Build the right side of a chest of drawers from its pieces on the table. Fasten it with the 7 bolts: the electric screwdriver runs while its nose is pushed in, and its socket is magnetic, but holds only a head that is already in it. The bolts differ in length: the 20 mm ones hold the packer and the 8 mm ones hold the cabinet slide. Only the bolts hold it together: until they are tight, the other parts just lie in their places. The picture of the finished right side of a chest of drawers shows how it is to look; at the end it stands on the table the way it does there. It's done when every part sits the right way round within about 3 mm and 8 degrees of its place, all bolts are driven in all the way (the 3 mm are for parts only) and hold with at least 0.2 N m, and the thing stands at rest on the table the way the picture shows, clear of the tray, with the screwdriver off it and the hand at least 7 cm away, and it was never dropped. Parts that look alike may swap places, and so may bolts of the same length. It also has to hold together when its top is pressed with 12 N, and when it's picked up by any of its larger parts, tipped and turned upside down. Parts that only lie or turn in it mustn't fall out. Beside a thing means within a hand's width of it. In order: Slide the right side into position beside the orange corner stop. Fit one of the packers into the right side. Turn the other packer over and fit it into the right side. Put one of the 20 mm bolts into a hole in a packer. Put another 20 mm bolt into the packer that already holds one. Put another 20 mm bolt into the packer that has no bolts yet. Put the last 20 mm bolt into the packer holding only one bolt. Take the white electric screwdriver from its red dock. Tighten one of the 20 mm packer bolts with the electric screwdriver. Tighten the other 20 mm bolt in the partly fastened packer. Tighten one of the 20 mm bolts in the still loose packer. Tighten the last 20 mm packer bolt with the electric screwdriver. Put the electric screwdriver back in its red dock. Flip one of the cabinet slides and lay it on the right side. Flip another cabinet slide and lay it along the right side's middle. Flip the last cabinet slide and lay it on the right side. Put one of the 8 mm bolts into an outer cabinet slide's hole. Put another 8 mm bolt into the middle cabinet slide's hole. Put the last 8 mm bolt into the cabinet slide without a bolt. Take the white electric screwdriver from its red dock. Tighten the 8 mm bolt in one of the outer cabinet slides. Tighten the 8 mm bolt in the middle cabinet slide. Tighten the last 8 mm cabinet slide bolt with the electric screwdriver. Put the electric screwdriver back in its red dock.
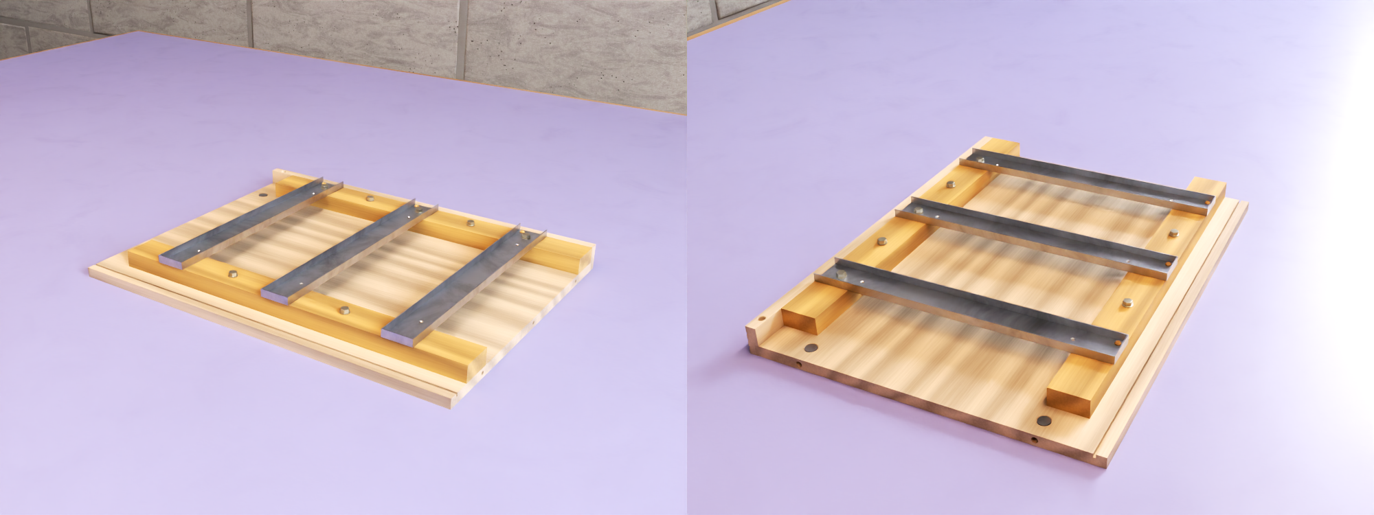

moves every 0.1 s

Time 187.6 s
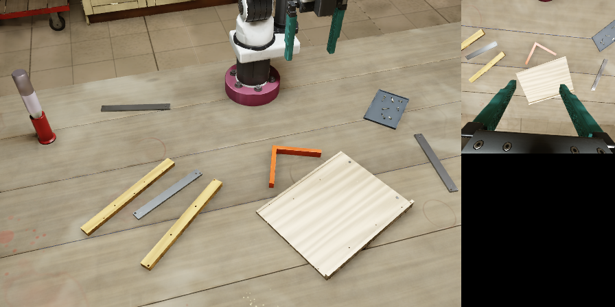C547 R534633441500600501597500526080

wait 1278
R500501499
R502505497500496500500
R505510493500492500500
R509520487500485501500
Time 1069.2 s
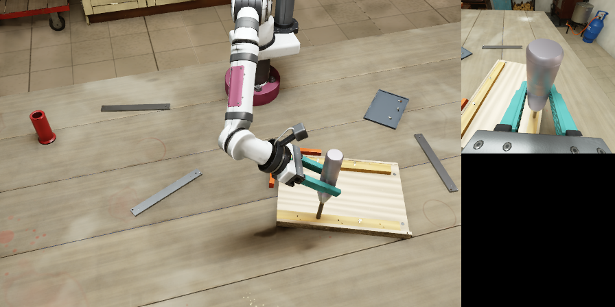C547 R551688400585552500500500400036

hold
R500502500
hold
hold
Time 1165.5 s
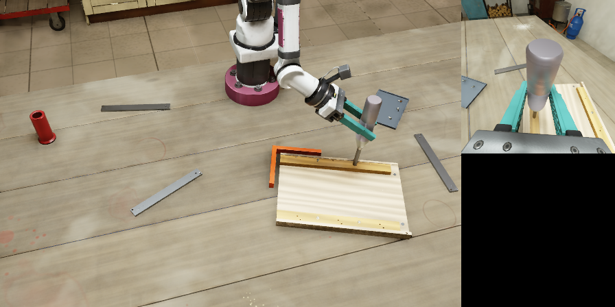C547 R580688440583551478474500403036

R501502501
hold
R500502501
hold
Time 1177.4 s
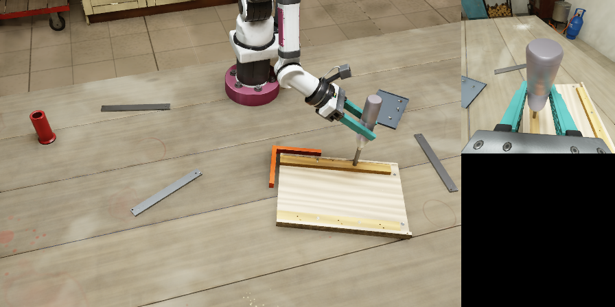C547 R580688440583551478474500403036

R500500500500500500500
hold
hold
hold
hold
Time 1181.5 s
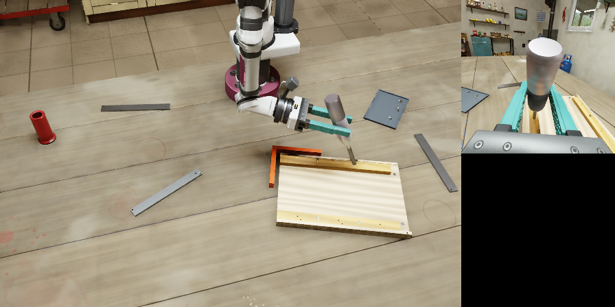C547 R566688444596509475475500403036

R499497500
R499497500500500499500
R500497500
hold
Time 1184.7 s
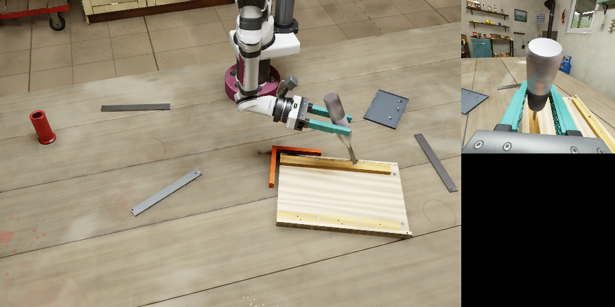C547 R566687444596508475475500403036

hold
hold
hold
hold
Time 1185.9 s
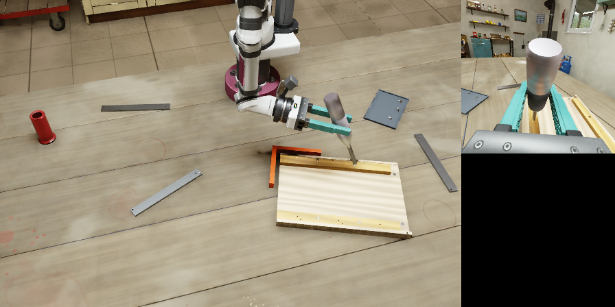C547 R566687444596508475474500403036

hold
hold
hold
hold
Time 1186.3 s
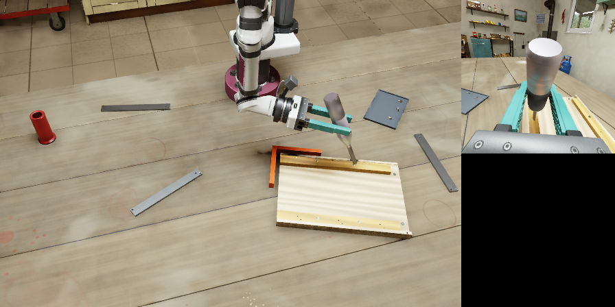C547 R566687444596508475475500403036

hold
hold
hold
hold
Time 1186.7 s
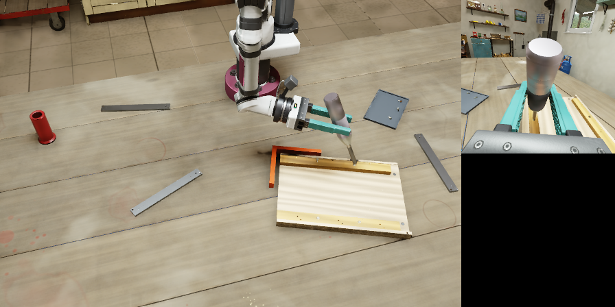C547 R566687444596508475475500403036

hold
hold
hold
hold
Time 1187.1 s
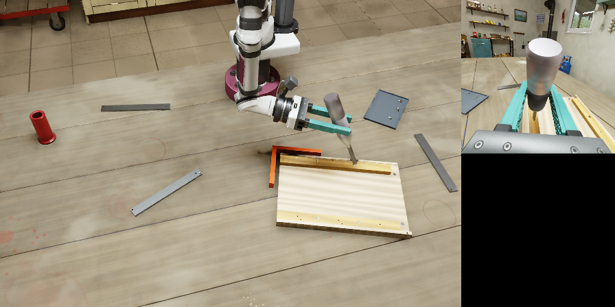C547 R566687444596508475474500403036

hold
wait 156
R500498501
R500495501
R500492500
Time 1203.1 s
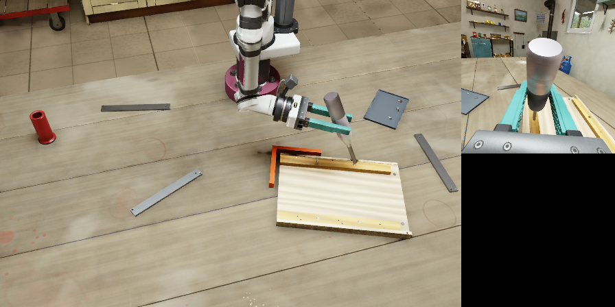C547 R566686444596508475474500403036

R499491500500499500500
R498489500500498501500
R497489501501496503500
R494490502501490508500
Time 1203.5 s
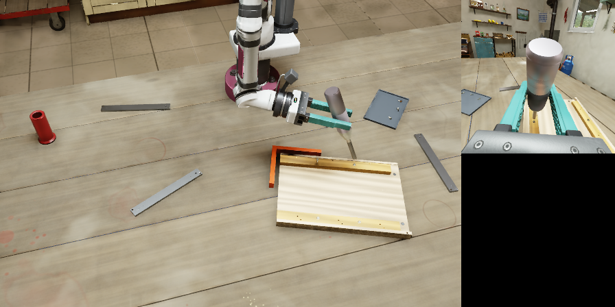C547 R565682444597511478477500403036

R490493502501484513500
R486497502501478518500
R484502502500476521500
R484505502499478520500
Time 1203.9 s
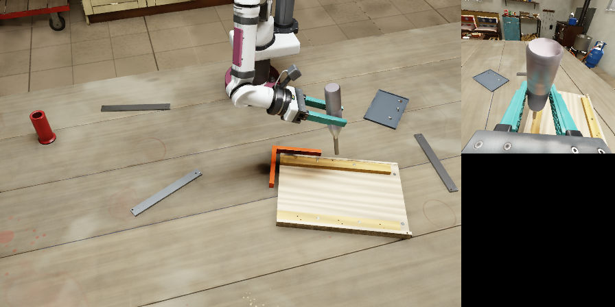C547 R560681445594534506506500400036

R487507501498482516500
R491506501498487511500
R494504500499493506500
R497501500499497502500
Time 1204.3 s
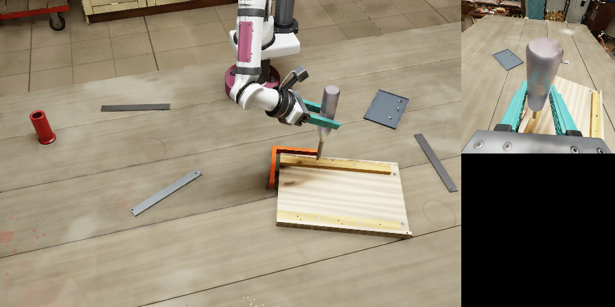C547 R556683446584550522525500403036

hold
R500499500500500500500
hold
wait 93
R501502500
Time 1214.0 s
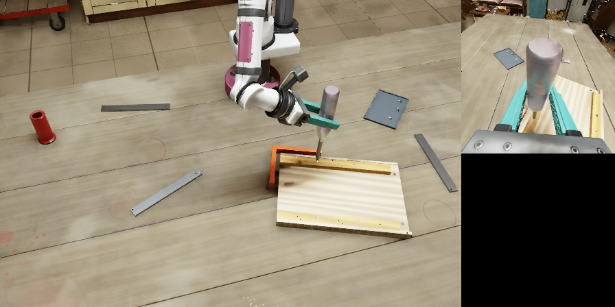C547 R556684446583550523526500403036

R501504500
R501504500
hold
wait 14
R500500500
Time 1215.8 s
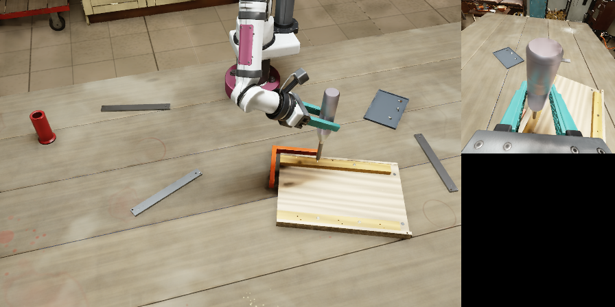C547 R556685446583550523526500403036

R500501500
R499501500
R499501500
hold
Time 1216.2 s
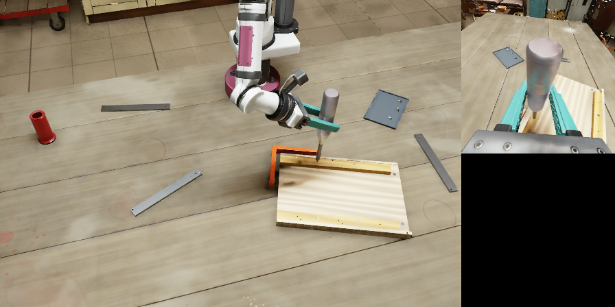C547 R556686446583550523526500403036

R500501500
hold
hold
R500501499
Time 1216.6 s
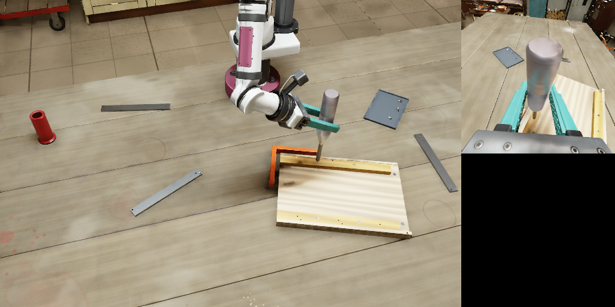C547 R556686446584550523526500403036

hold
R499501500
R499502500
hold
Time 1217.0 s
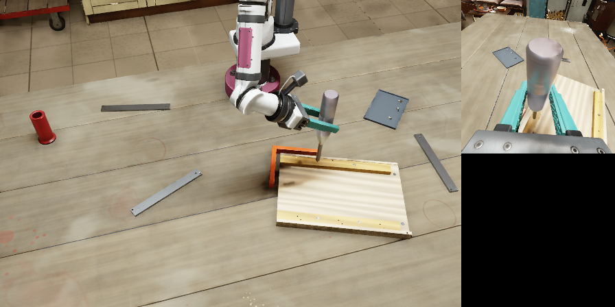C547 R556686446584550523526500403036

hold
R500502500
hold
hold
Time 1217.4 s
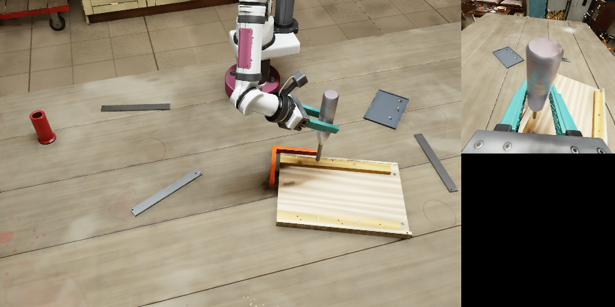C547 R556687446584550523526500403036

hold
hold
hold
R500501500
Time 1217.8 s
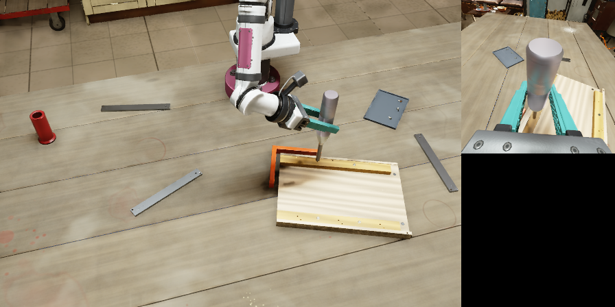C547 R556687446584550523526500403036

hold
hold
hold
hold
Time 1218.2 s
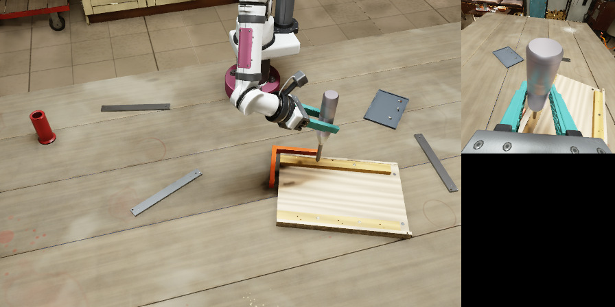C547 R556687446584550523526500403036

hold
hold
R500502500
hold
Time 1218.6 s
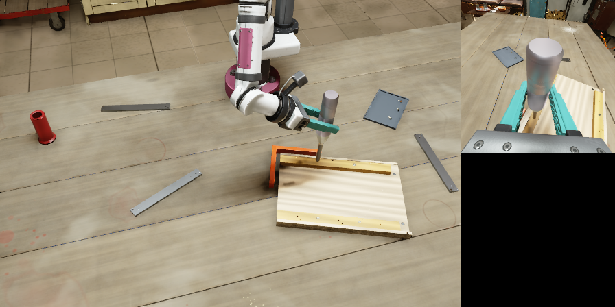C547 R556687446584550523526500403036

hold
hold
hold
R500502500
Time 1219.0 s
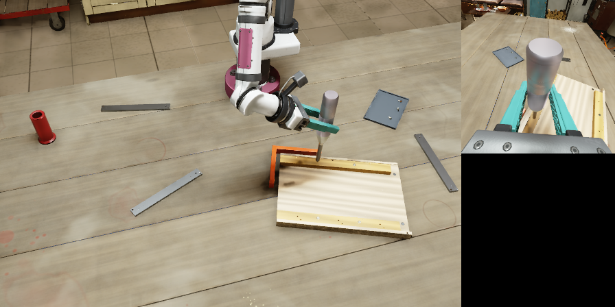C547 R556687446584550523526500403036

hold
R500502500
R500502500
hold
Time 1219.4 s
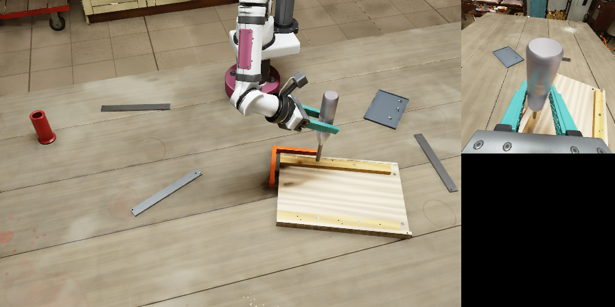C547 R556687446584550523526500403036

hold
R500502500
hold
R500502500
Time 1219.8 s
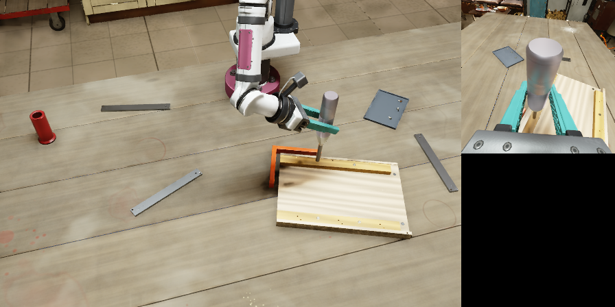C547 R556687446584550523526500403036

hold
R500502501
hold
R500502500
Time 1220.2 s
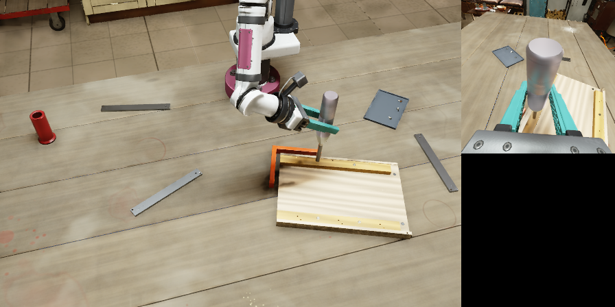C547 R556687446584550522526500403036

hold
hold
R500502500
hold
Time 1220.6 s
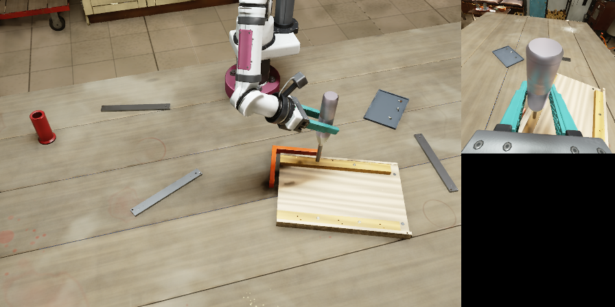C547 R556688446584550523526500403036

R500502500
hold
R500502500
hold
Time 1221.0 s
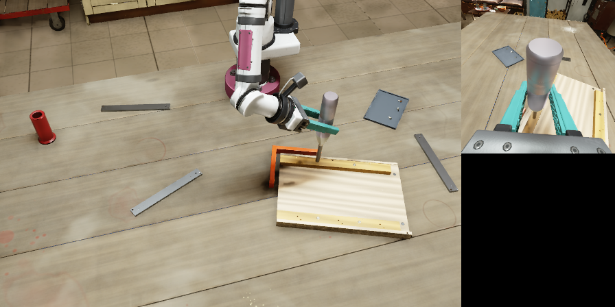C547 R556688446584550523526500403036

R500502500
hold
R500502500
hold
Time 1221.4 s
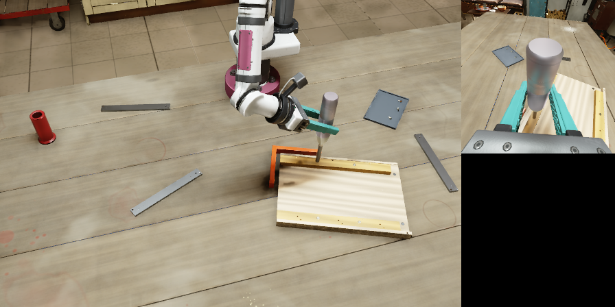C547 R556688446584550523526500403036

hold
hold
R500502500
hold
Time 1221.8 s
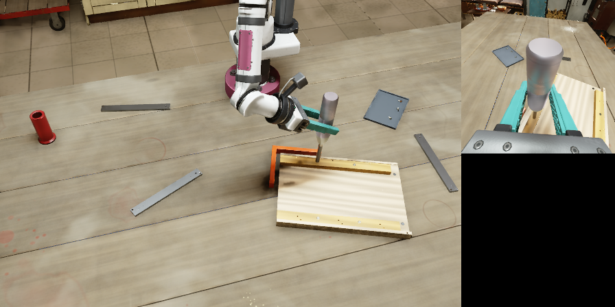C547 R556688446584550522526500403036

R500502500
hold
hold
R500502500
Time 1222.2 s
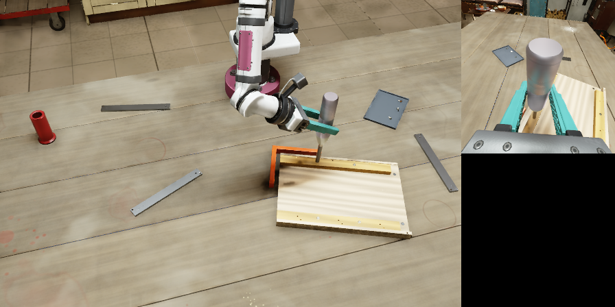C547 R556688446584550523526500403036

hold
hold
R500502500
hold
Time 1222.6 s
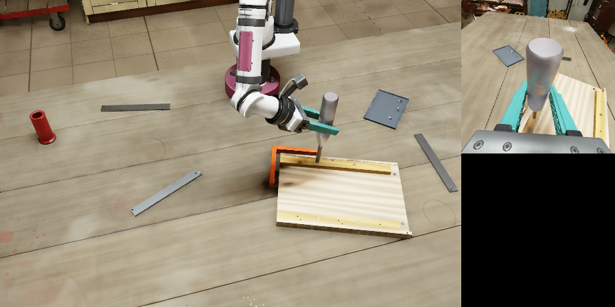C547 R556688446583550523527500404036

hold
R500502500
hold
hold
R500502500
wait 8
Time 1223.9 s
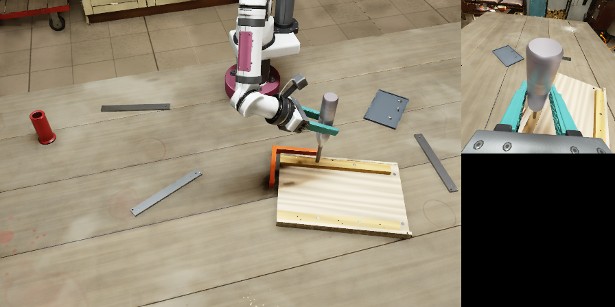C547 R556688446584550523526500403036

hold
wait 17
R500500500
R500498500
R500498500
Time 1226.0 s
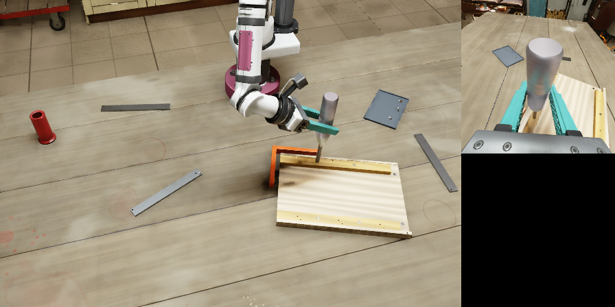C547 R556688446584550523526500403036

hold
hold
hold
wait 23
R498500499500500499500
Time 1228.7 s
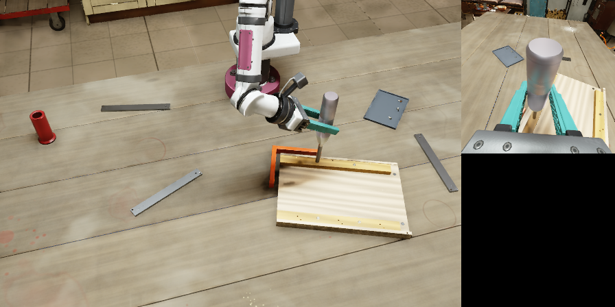C547 R556688446584550523526500403036

R496499499501500497500
R493499498502500494500
R490498498502500492500
R489498497502500491500
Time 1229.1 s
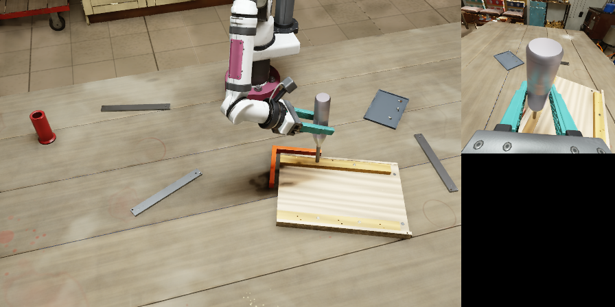C547 R553687445588541524526500403036

R489498496503500491500
R489499497503500490500
R488499497503500490500
R489499497503501490500
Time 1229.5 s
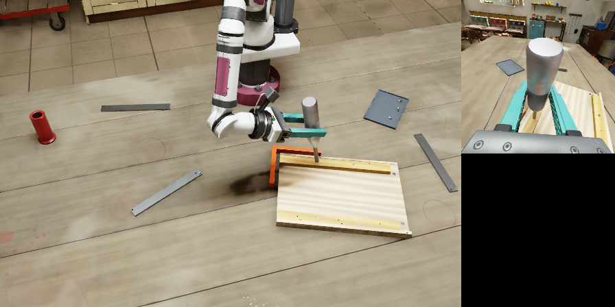C547 R548687444593527526527501404036

R489500497503501490500
R490500497502500491500
R491500497502500492500
R492501498502500493500
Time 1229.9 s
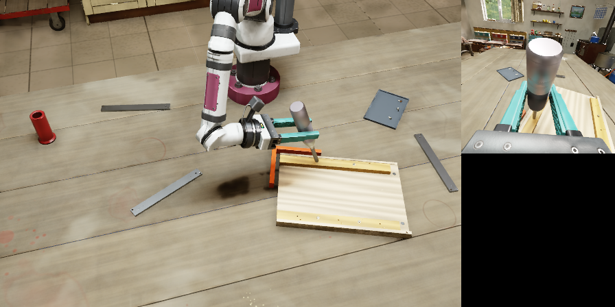C547 R544687442596514526526501403036

R494501499501500494500
R496500499501500496500
R497499499501500497500
R498498499
